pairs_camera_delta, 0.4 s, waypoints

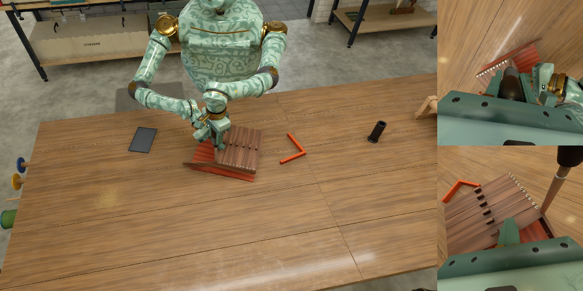R 12 4 1271, 65 72 23, -53 65 -55, 0. L -10 -29 1125, -1 64 77, -56 -64 53, 34. Base. Camera 1068, 0 -64 -77

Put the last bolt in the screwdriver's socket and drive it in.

R: position x=+0 y=+0 z=+0 rotation rx=+0.0 ry=+0.0 rz=+0.0 grip=+2 | L: position x=-1 y=+3 z=+4 rotation rx=+0.1 ry=+0.1 rz=-0.1 grip=-34 | base forward=+0 left=+0 turn_left=+0.0
